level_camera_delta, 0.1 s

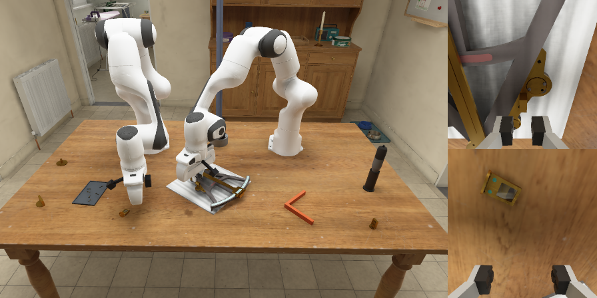R -322 754 866, 0 100 0, -21 0 98, 55. L -103 750 981, 0 100 1, -62 0 -79, 17. Camera 822, 1 53 85, 100 -1 0

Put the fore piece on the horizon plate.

R500500500 L500489500500500500500
